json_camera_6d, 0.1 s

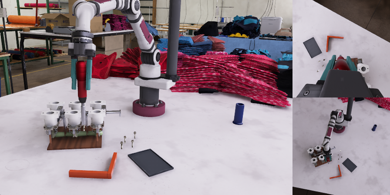R -213 -37 884, -4 100 4, -100 -4 3, 35. Camera 495, 3 -95 -30
{"arm": {"position": [-0.213, -0.037, 0.884], "rotation": [-0.035, 0.042, -0.999, -0.999, -0.040, 0.033], "gripper": 0.035}}

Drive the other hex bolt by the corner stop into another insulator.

{"arm": {"position": [-0.223, -0.086, 0.884], "rotation": [-0.119, 0.037, -0.992, -0.991, -0.066, 0.116], "gripper": 0.025}}
